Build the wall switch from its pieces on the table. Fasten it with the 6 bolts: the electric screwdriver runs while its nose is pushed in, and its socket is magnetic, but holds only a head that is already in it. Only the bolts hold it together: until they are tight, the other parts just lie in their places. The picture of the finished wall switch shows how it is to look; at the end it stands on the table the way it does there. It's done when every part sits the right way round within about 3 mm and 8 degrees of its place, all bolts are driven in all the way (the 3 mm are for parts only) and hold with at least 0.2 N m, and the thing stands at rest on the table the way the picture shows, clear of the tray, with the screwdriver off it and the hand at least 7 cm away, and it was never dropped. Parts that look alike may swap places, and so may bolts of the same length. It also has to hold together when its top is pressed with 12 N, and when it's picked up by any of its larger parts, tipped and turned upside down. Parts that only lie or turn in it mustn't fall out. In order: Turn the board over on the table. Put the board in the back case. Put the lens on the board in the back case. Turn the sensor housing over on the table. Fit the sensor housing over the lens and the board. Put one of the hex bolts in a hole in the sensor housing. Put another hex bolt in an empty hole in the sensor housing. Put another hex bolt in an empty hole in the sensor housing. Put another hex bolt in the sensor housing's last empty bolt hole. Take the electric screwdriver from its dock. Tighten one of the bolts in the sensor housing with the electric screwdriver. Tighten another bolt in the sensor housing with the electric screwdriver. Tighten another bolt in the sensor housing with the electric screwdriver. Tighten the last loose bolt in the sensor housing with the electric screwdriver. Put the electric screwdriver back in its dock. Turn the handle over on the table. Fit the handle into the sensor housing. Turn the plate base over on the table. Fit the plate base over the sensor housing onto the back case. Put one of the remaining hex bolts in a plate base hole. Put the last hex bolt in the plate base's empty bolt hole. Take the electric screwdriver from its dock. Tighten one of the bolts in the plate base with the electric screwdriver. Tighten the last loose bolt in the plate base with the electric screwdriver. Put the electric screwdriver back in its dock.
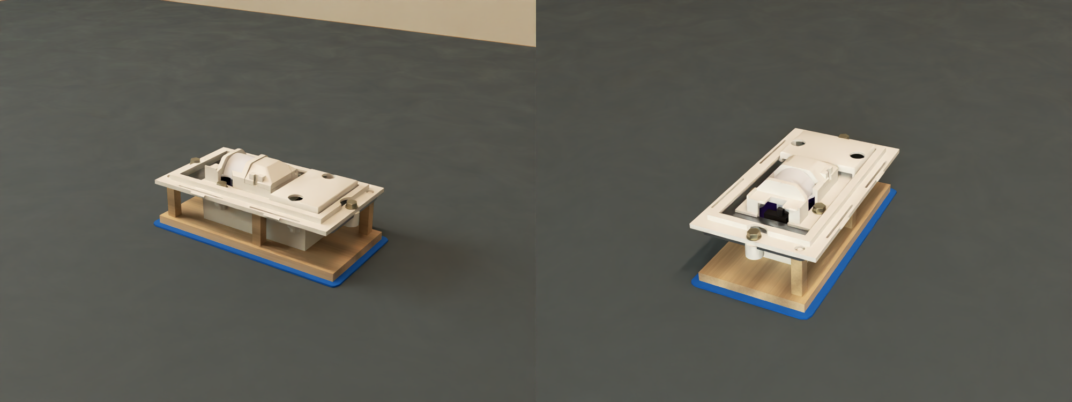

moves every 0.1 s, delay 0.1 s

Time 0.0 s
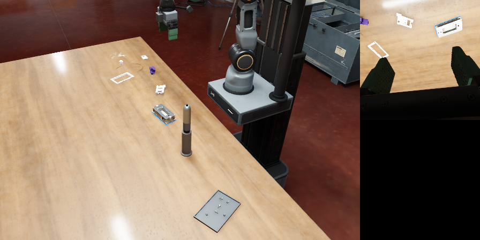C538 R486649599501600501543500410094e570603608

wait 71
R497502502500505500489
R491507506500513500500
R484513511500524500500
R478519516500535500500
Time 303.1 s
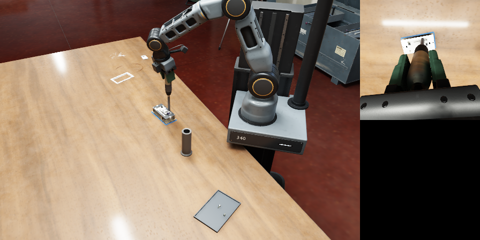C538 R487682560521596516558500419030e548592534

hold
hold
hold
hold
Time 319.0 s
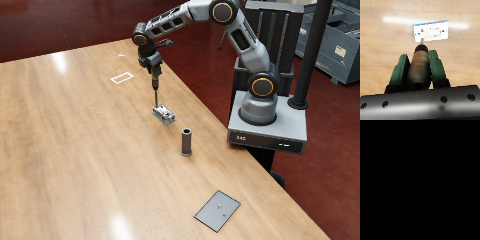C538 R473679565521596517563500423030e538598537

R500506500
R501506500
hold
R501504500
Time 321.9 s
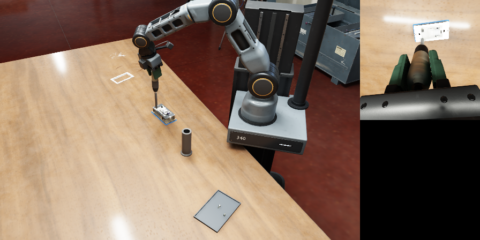C538 R473681565520596517563501423030e538598537

hold
hold
hold
hold
hold
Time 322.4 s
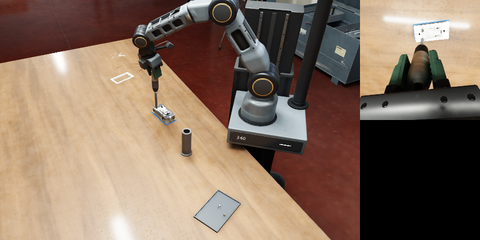C538 R473681565520596517563501423030e538598537

hold
hold
hold
hold
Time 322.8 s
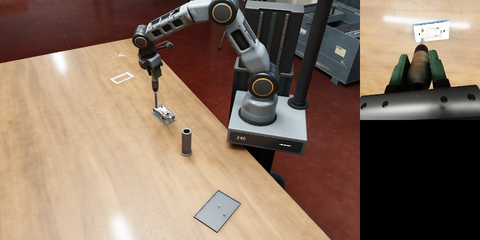C538 R473681565520596517563501423030e538598537

hold
hold
R501505502498500500500
R502505507495500500500
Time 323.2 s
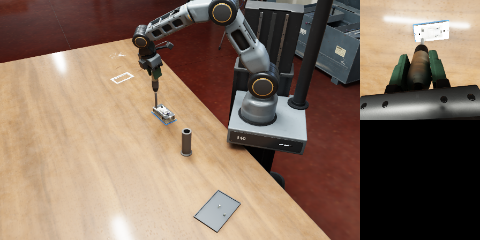C538 R473681565520596517563501423030e538598537

R502506511492500501500
R502506512491500501500
R502506512492500501500
R502506512492500501500
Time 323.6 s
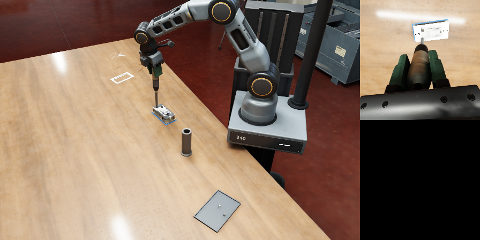C538 R473681569518598507564493423030e538599541

R502506509494500501500
R502505504497500500500
hold
R501504500
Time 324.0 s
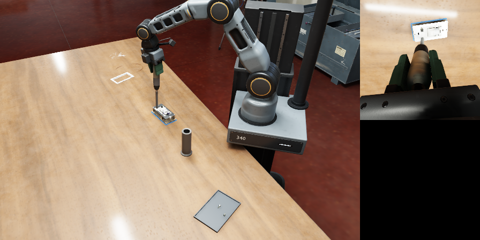C538 R474682573517599499564488424030e538600543

R501505500
hold
R500504498502500499500
R500504494504500499500
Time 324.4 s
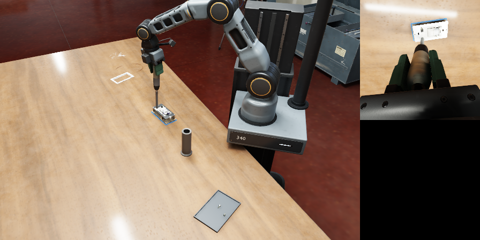C538 R474682572517599499564488424030e538600543

R499504490507500498500
R499504488508500498500
R498504488508500498500
R499505488508500498500
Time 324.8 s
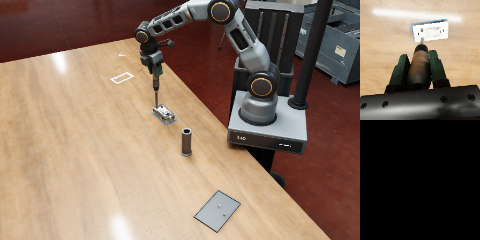C538 R473681569519598508564494423030e538599540

R499505489507500499500
R500506494
hold
R500505501
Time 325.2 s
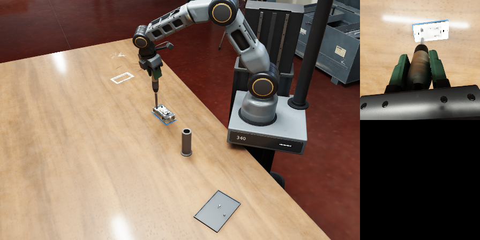C538 R473681565520597517564500423030e538599537

R500505500
hold
hold
hold
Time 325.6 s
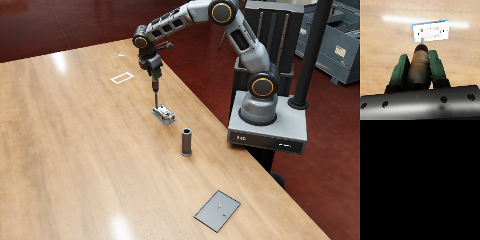C538 R473681565520597516564500423030e537599537

hold
hold
hold
hold
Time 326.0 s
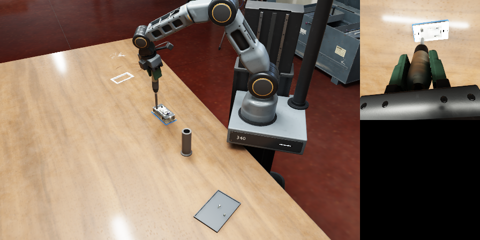C538 R473681565520597516564500423030e537599537

hold
R500505500
hold
hold
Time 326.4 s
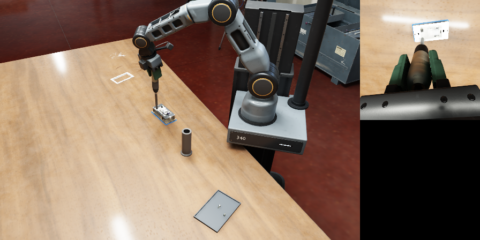C538 R473682565520597516564500423030e537599537

hold
hold
hold
hold
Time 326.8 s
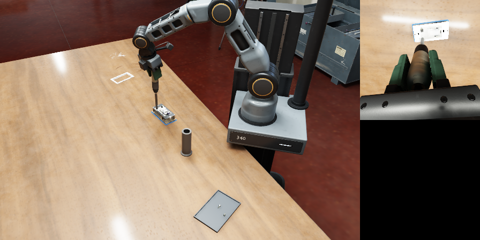C538 R473682565520597516564500423030e537599537

hold
hold
hold
hold
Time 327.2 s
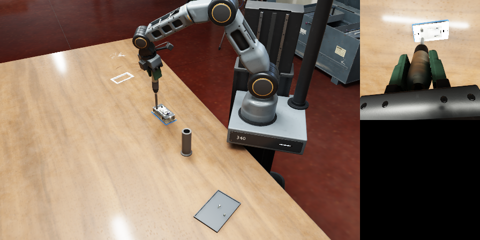C538 R473682565520597516564500423030e537599537

hold
R500505500
hold
hold
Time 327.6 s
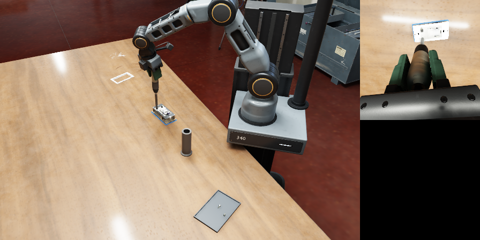C538 R473682565520597516564500423030e537599537

hold
hold
R500505500
hold
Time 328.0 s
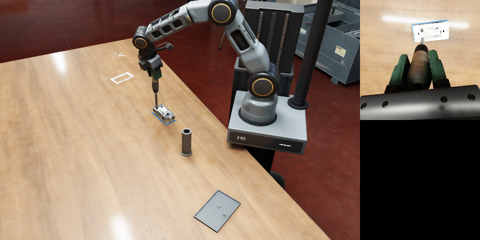C538 R473682565520597516564500423030e537599537

hold
hold
hold
hold
